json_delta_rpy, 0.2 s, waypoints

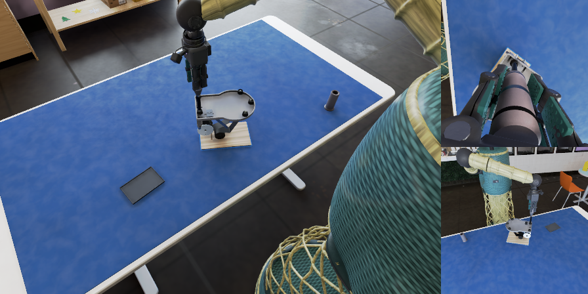R 687 277 357, 4 -1 -100, 100 0 4, 34. Base. Camera -41 544 981, 55 -27 -79, -44 -90 0

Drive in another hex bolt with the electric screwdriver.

{"arm": {"position": {"x": 1.0, "y": -0.4, "z": 1.7}, "rotation": {"roll": 0.6, "pitch": 0.6, "yaw": 0.0}, "grip": 0.00}, "base": {"forward": -0.1, "left": 0.0, "turn_left": -0.1}}
